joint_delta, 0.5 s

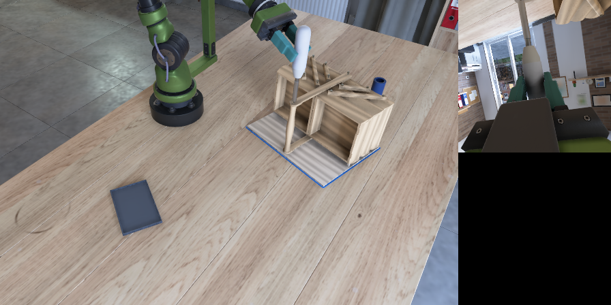R joints -22 -22 3 136 -89 41 -94, 375 32 1079, 87 -25 -43, 27 96 0, 33. Camera 708 -728 1533, -41 59 -69, 82 57 1

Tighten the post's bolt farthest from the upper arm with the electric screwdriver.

R502503502506489497517467
